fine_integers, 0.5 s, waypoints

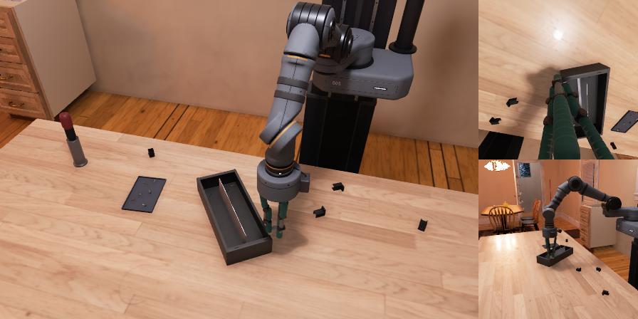R 626 -113 98, 2 3 -100, 92 -39 1, 22. Base. Camera 1293 -24 886, -74 -21 -64, -26 96 -1
62559,-11285,9770,-26131,-17280,-534,2213,0,0,0

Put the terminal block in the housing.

65732,-17568,9457,-26444,-16898,-694,1681,0,0,0
